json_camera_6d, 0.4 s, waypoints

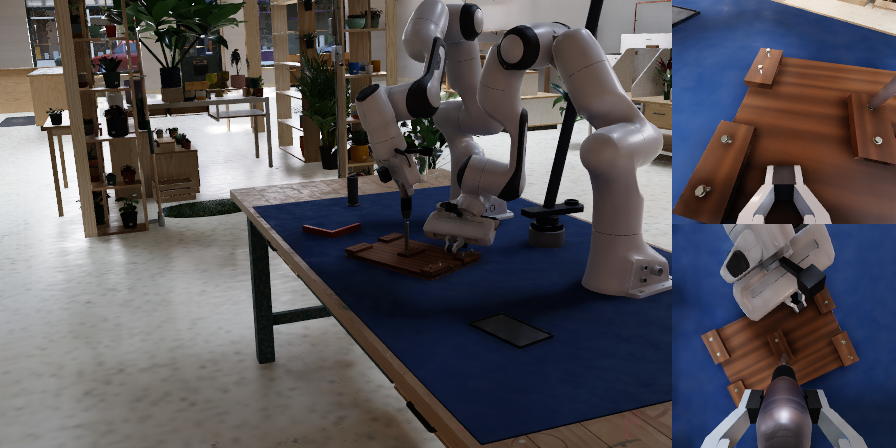R 186 -95 1887, 38 85 35, 32 24 -92, 34. L 315 66 1937, -44 75 -49, -82 -12 55, 0. Camera 610, -3 -96 -26
{"right": {"position": [0.186, -0.095, 1.887], "rotation": [0.868, -0.462, 0.180, 0.316, 0.236, -0.919], "gripper": 0.034}, "left": {"position": [0.315, 0.066, 1.937], "rotation": [-0.355, -0.649, -0.673, -0.824, -0.123, 0.553], "gripper": 0.000}}

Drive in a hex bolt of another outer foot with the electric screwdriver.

{"right": {"position": [0.186, -0.089, 1.889], "rotation": [0.869, -0.462, 0.180, 0.316, 0.237, -0.919], "gripper": 0.000}, "left": {"position": [0.316, 0.071, 1.937], "rotation": [-0.357, -0.647, -0.674, -0.824, -0.121, 0.553], "gripper": 0.000}}
